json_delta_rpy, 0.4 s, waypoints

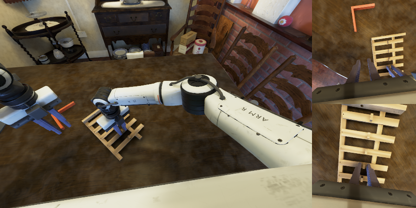R 424 132 27, 0 0 -100, 69 -73 0, 22. L 398 330 168, 0 0 -100, 69 -73 0, 28. Base. Head -7 53. Camera 144 -9 593, 60 -8 -80, -13 -99 0

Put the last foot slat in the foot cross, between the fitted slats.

{"right": {"position": {"x": -0.5, "y": -1.0, "z": 18.3}, "rotation": {"roll": 0.2, "pitch": -0.1, "yaw": 0.0}}, "left": {"position": {"x": 0.1, "y": -0.2, "z": 0.1}}}
